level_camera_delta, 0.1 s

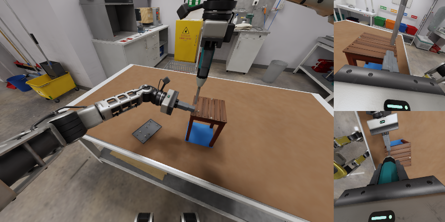R 115 147 340, 0 100 0, 28 0 96, 34. L 104 318 342, 94 17 -29, -29 0 -96, 0. Base. Head 0 44. Camera 529, 0 70 72, 100 0 0

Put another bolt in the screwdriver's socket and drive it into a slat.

R500499500500500500467 L500503500500500501500 B500500500
